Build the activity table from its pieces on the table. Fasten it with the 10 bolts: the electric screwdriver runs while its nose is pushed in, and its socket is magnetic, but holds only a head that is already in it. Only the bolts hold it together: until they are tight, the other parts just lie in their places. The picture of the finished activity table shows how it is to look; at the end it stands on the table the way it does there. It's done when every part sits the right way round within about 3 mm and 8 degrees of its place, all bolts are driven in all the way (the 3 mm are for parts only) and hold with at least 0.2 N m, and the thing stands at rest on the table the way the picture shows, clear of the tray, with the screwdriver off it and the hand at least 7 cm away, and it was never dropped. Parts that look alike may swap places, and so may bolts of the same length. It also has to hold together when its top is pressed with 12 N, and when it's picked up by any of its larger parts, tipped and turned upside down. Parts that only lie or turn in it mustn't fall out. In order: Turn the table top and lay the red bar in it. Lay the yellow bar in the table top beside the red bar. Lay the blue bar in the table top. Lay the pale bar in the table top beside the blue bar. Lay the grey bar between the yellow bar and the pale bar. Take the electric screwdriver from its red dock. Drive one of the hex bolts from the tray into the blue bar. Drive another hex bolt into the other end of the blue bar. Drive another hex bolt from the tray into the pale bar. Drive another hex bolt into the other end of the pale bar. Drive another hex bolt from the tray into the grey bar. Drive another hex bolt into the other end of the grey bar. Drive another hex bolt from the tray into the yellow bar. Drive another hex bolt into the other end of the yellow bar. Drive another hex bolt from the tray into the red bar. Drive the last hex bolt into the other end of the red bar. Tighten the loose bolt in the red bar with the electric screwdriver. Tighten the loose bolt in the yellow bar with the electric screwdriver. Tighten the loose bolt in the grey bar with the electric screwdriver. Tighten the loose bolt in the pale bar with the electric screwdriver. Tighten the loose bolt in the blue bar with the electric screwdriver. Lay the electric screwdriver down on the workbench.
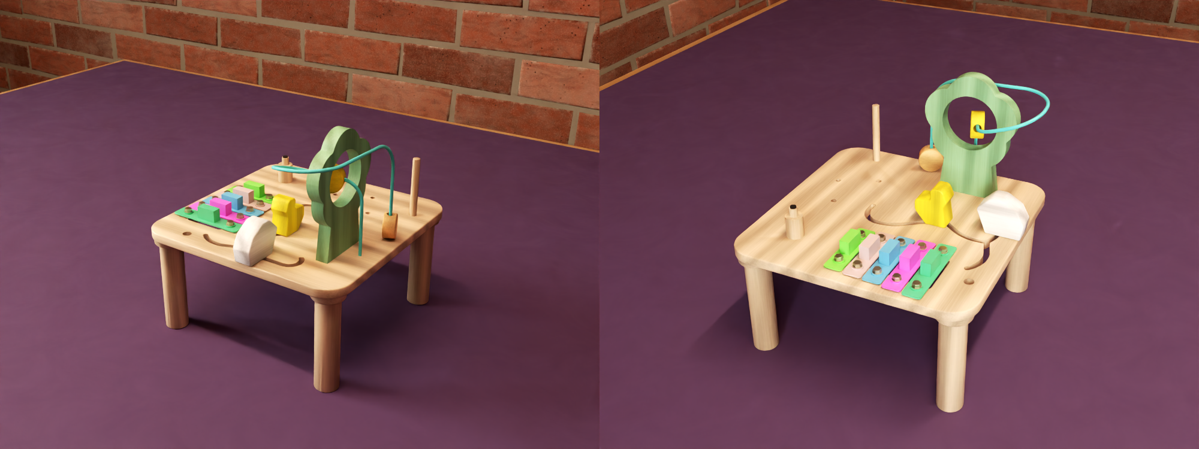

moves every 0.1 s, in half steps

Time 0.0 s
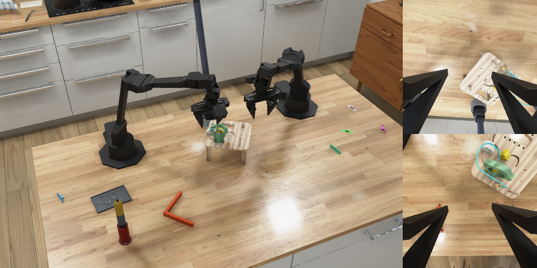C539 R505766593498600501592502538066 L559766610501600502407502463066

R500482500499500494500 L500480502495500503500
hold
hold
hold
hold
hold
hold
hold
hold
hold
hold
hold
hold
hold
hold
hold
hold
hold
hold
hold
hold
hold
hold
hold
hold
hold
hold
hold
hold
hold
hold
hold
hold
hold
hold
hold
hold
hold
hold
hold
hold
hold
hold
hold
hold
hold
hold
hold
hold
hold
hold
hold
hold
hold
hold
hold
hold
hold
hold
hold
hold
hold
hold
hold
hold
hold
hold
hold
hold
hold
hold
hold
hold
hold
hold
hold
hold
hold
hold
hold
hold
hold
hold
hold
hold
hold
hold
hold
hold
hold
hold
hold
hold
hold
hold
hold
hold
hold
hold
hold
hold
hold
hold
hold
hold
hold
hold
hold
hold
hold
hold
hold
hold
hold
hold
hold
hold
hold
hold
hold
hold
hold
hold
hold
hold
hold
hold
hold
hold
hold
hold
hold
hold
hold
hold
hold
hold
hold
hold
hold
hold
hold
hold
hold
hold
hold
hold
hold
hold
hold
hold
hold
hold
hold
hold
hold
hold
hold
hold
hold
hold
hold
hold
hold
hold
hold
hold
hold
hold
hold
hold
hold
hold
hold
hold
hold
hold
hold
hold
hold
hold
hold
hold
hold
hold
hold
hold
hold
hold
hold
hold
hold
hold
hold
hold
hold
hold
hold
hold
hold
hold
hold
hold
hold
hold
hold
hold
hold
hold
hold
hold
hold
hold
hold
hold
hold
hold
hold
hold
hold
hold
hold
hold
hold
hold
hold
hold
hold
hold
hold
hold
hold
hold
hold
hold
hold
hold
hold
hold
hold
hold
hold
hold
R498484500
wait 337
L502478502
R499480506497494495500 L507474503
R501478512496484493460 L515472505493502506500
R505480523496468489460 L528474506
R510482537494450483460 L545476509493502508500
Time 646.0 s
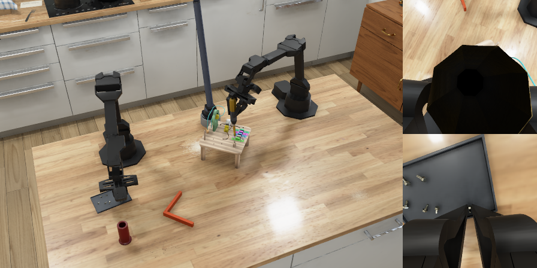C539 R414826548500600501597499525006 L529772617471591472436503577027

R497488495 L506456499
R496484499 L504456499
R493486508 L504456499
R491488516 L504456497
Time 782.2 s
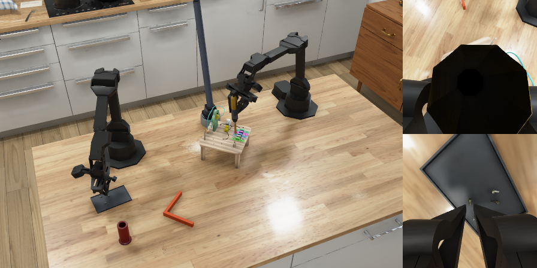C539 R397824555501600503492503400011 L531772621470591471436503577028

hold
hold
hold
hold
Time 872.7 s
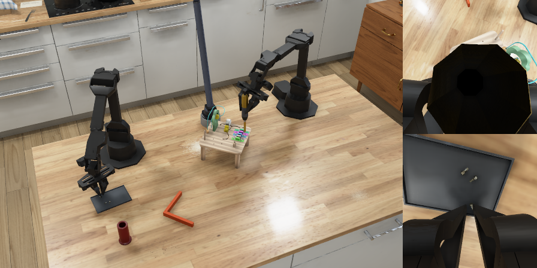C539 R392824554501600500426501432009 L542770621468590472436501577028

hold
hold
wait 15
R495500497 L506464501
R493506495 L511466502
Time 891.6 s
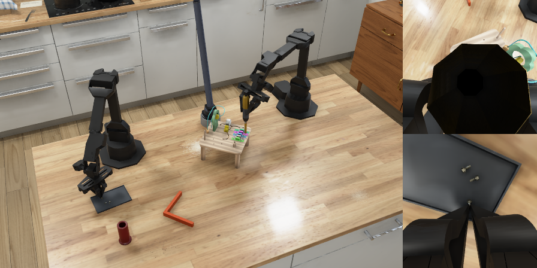C539 R391827553501600498438499422002 L543772622467590471436501577027

R494464483492500502500
R497454484
R506454489494496499500 L498472500
R518462500497492496500 L498474500
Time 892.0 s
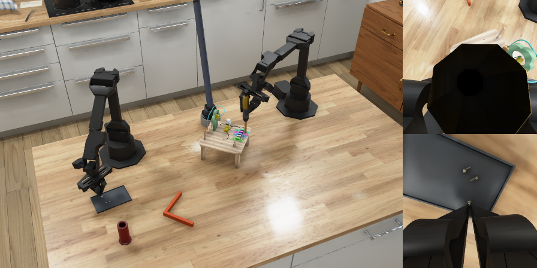C539 R391824554501600498438500422002 L543772622467590471436501577027

R539468510498486492500 L498476500
R559470516498480490500 L498478500
R582472530499472484500 L498478500
R600472540502466479500 L498478500
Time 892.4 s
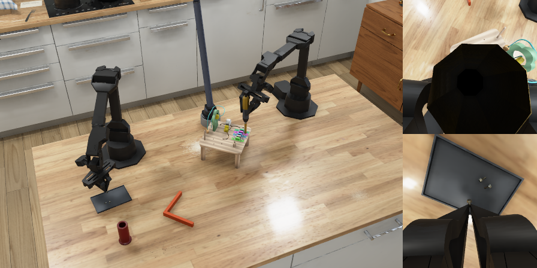C539 R398820556506600500445504417002 L543772622467590471436501577027

R617472549503460477500
R628472553505458474500
R633472558504456472500
R633470558504456471500
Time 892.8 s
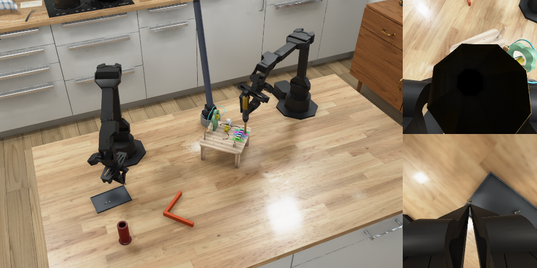C539 R417817565519598507465513407002 L543772622467590471436501577027

R630466556504454469500
R632462554504454469500
R632464554504454469500
R632466556506454468500
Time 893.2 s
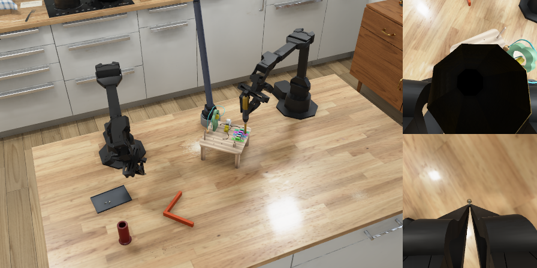C539 R437813574531594517492520402002 L543772622467590471436501577027

R632464554505452466500
R634462554507452466500
R634464554509452465500
R634464555509454465500
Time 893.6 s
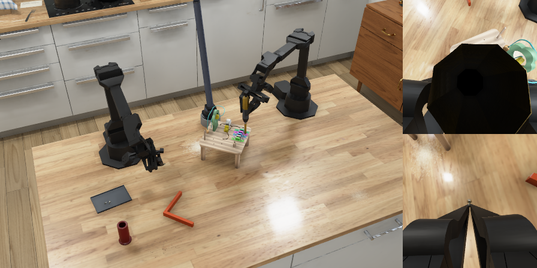C539 R457809584540586531521524405002 L543772622467590471436501577027

R635464557509454465500
R635464557511454463500
R635464557511452463500
R635464557512452461500
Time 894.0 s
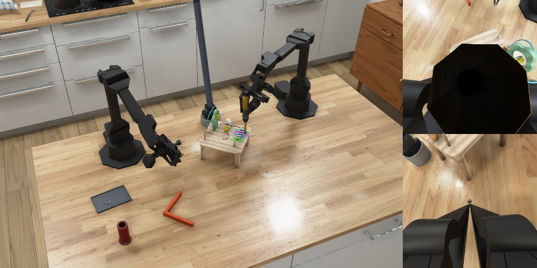C539 R476806593544576547549523416002 L543772622467590471436501577027

R635462557512454461500
R635460559514454460500
R634458562514454460500
R630456563516454460500
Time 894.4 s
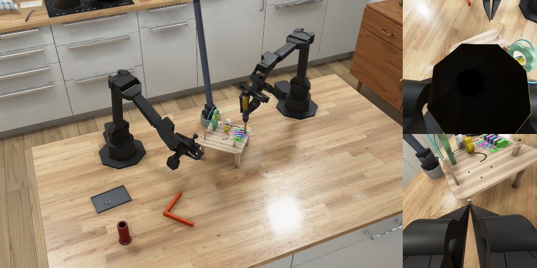C539 R496802603544563564572518433002 L543772622467590471436501577027

R625454561516456460500
R619456559516458462500
R607458551515462464500
R593462542514468468500
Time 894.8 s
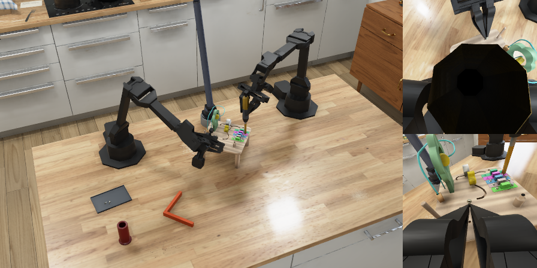C539 R513797612537549579588508453002 L543772622467590471436501577027

R572466532511476475500
R554470521508484480500
R534482515505490487500
R519492510
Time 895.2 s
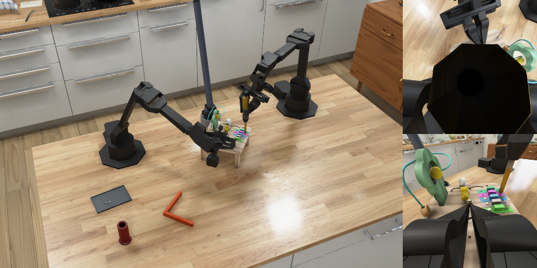C539 R522795616532542585593502463002 L543772622467590471436501577027

R512502510501498496500
R510504508
R510506508
R508506509
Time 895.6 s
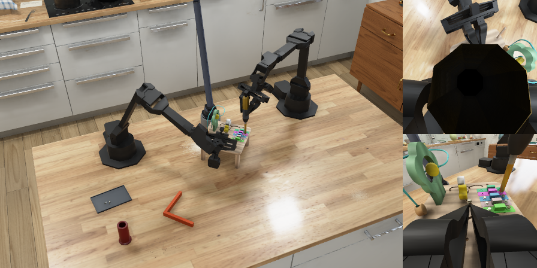C539 R523798617532541585593503464002 L543772622467590471436501577027

R508502509
R506498507
hold
R503492505
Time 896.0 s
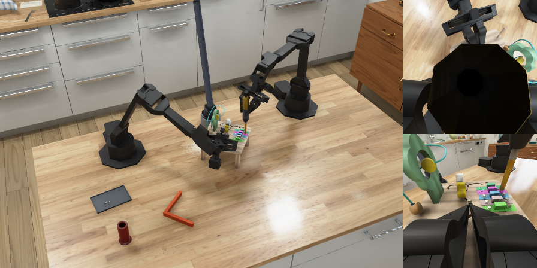C539 R523800618532541585593502464002 L543772622467590471436501577027

hold
hold
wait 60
R502490502
R502496498
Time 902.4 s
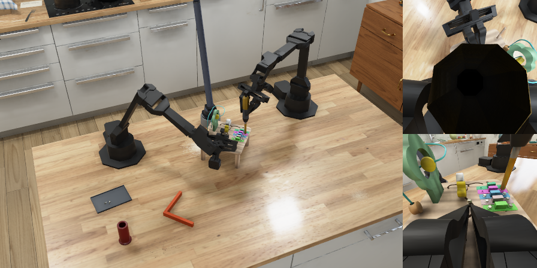C539 R523800618532541585593503464002 L543772622467590471436501577027

R501500494 L500478500
R501502494 L503482504
R499504494 L505490505
R497506495 L506496507
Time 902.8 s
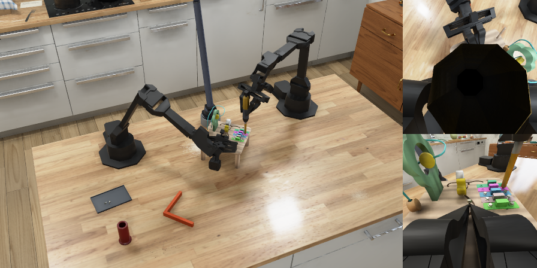C539 R523802618532541586593502465002 L543772622466589470436501577027

R497508496 L506502507
R497510495 L508506507
L508510507
R495506495 L508512507
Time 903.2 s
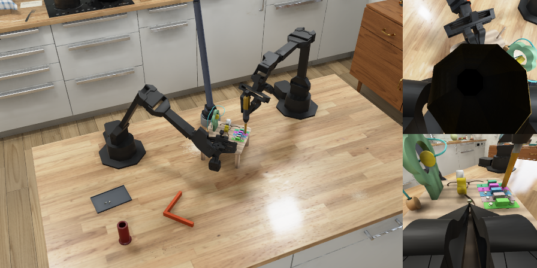C539 R523802617532540586593501464002 L544773623465588468436502577027

R495504495 L508514507
hold
hold
hold
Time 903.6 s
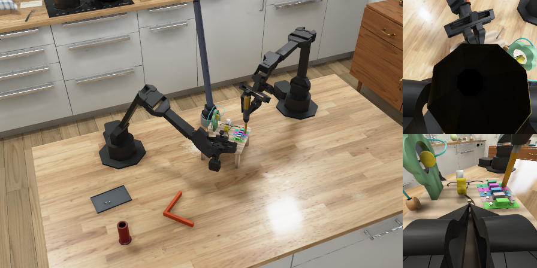C539 R523802617533539586593501464002 L544773623464587468436502577027

L502508502
L496498499
L492486493
L487476488
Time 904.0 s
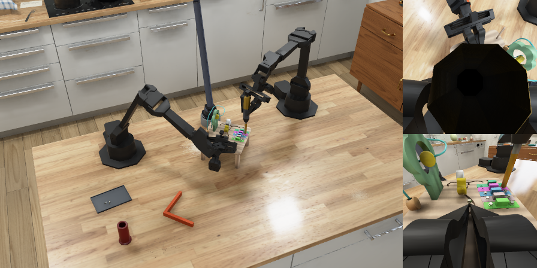C539 R523802617533539586593501464002 L544773623464588468436502577027

L487466484
R497504495 L484458481
L484452483
R499504494 L489446488
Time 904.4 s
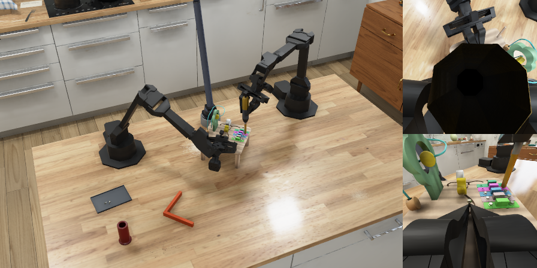C539 R523802617533539586593501464002 L543773621468591472436501577027

L492444489
L494454489
R500496492502500500500 L496462489
R504484491509500496500
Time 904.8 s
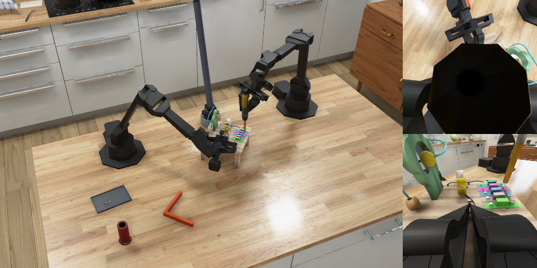C539 R523802617533539586593501464002 L542769620467590471436501577027

R506476489517500492500
R506472489520500490500
R508470488523500485500
R508470490523500483500
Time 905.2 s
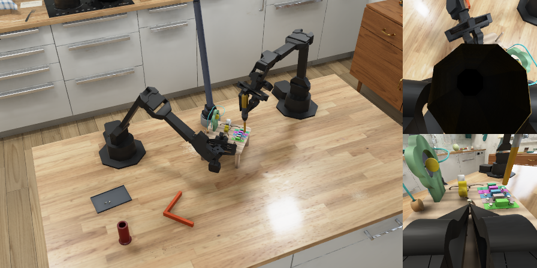C539 R523801617533530590594503465002 L542769620467590471436501577027

R506474491521500483500
R505480493
R503484495
hold
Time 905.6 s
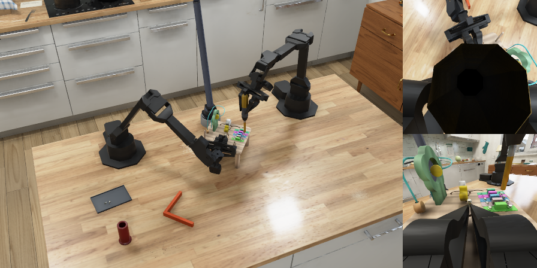C539 R523800617533520592594502466002 L542769620467590471436501577027

hold
hold
hold
hold
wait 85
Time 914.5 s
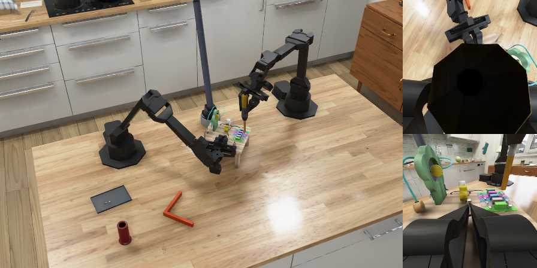C539 R523800617534520592594502465002 L542769620467590471436501577027

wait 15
L497464495
L493450497493502506500
L491438496493504506500
L489432494493506506500
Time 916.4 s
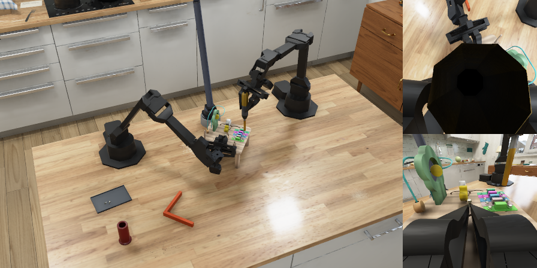C539 R523800617534520592594502465002 L542766620467590471437501577027

L484440493493506506500
L476450495493506506500
L470462494493506508500
L462468494493508508500
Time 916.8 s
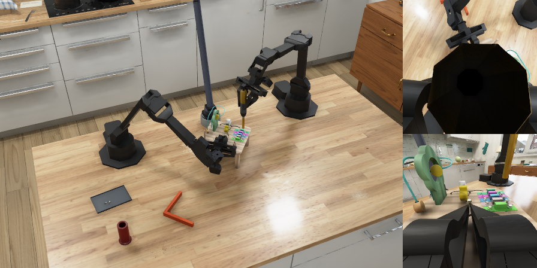C539 R523800617534520592594502465002 L539763619466590472439501579027

L455470491493508508500
L452472488493508506500
L450470486493508506500
L448470484493508506500
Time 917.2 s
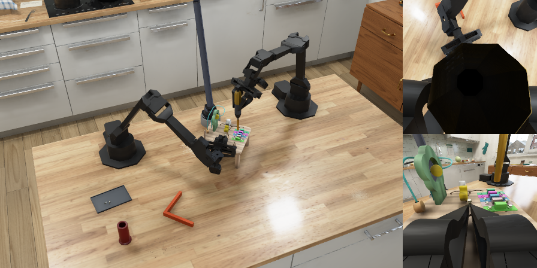C539 R523800617534520592594502465002 L533763617464589473441501581027

L448470484493508508500
L446470487493508508500
L446470487491508508500
L447468489491508508500
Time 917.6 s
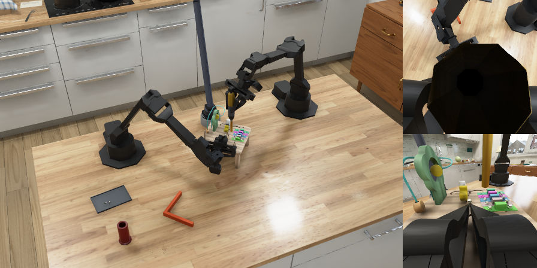C539 R523800617534520592594502465002 L526763614463589473444501583027

L449468490491510506500
L457466491
L466466493493508506500
L476466495493508508500
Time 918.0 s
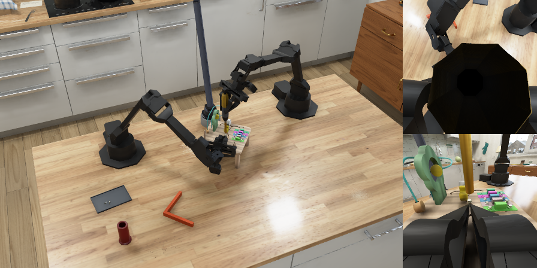C539 R523800617534520592594502465002 L520763613462589474447502585027

L485466499
L495464505
L500464508
L502464508
